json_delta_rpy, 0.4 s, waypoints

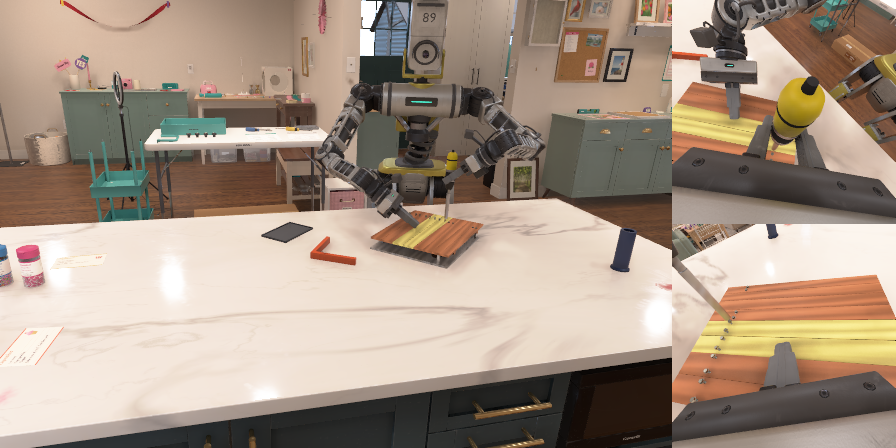R 545 -19 54, 16 80 -58, 98 -19 0, 0. L 473 83 183, -33 -70 -64, -90 43 0, 31. Base. Camera 1980 -114 559, -94 -10 -34, -11 99 2

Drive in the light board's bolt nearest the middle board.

{"right": {"position": {"x": -0.4, "y": -0.1, "z": -2.8}, "rotation": {"roll": -0.7, "pitch": 0.2, "yaw": 0.4}}, "left": {"position": {"x": -1.8, "y": -2.2, "z": -6.0}, "rotation": {"roll": 0.1, "pitch": -0.1, "yaw": -0.3}, "grip": 0.20}, "base": {"forward": -0.2, "left": 0.0, "turn_left": 0.0}}
